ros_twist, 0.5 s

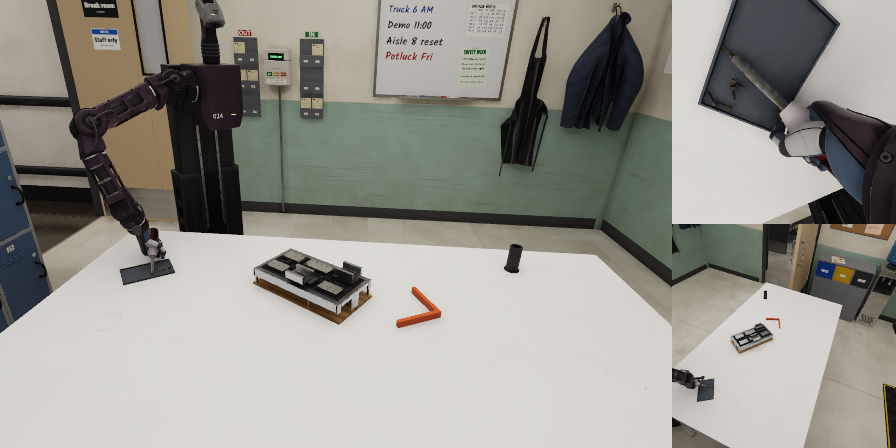R 280 -327 23, 26 83 -50, -34 -40 -85, 0, tips 30 53 86, 17 29 60, 5 27 60, -7 24 57, -18 24 56. Base. Camera 1539 -703 671, -68 61 -41, 66 75 2

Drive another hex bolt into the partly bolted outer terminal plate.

twist: {linear: {x: 0.001, y: 0.003, z: 0.004}, angular: {x: 0.14, y: -0.10, z: -0.06}}
gripper: {position: 0.000}
thumb: {thumb_x: 0.000, thumb_y: 0.000, thumb_z: 0.000}
index: {index_x: 0.000, index_y: 0.000, index_z: -0.002}
middle: {middle_x: 0.000, middle_y: 0.000, middle_z: 0.000}
ring: {ring_x: 0.000, ring_y: 0.000, ring_z: 0.000}
little: {little_x: 0.000, little_y: 0.000, little_z: 0.000}
cmd_vel: {linear: {x: 0.000, y: 0.000}, angular: {z: 0.000}}
